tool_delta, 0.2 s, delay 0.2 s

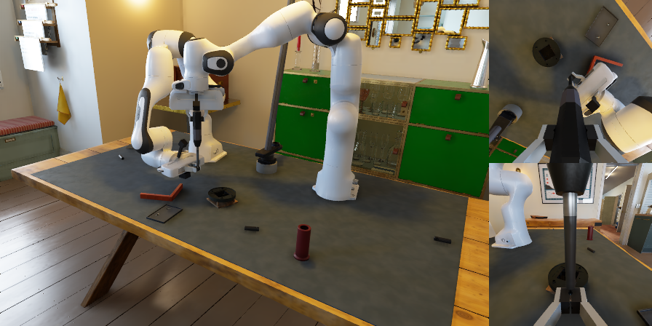R -181 523 1311, 84 0 -55, -55 0 -84, 2. L -172 314 1306, -1 100 0, -99 -1 -12, 32. Camera 633, 1 35 94, 100 -3 0

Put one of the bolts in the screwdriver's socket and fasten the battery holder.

R506500500500500500498 L500500499500500500469
